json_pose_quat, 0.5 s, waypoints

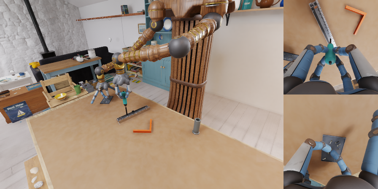R 613 -486 54, 0 0 -100, 2 -100 0, 4, tips 0 -12 163, 146 0 158, 0 12 163, -146 0 157. L 636 -118 223, 0 1 -100, -19 98 1, 29, tips 0 22 178, 24 0 178, 0 -27 177, -25 0 178. Base. Camera 1161 658 737, -59 -65 -49, -71 70 -7
{"right": {"position": [0.613, -0.486, 0.054], "rotation": [0.001, -1.000, -0.010, 0.000], "gripper": 0.004, "thumb": [0.000, -0.012, 0.163], "index": [0.146, 0.000, 0.158], "middle": [0.000, 0.012, 0.163], "ring": [-0.146, 0.000, 0.157]}, "left": {"position": [0.636, -0.118, 0.223], "rotation": [0.001, 0.095, -0.995, -0.007], "gripper": 0.029, "thumb": [0.000, 0.022, 0.178], "index": [0.024, 0.000, 0.178], "middle": [0.000, -0.027, 0.177], "ring": [-0.025, 0.000, 0.178]}, "base": [0.000, 0.000, 0.000]}

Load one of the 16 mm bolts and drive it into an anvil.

{"right": {"middle": [0.000, 0.011, 0.163]}, "left": {"position": [0.636, -0.119, 0.216], "gripper": 0.015, "thumb": [0.004, -0.007, 0.158], "index": [-0.012, -0.001, 0.155], "middle": [-0.005, 0.022, 0.136], "ring": [0.013, -0.009, 0.152]}}
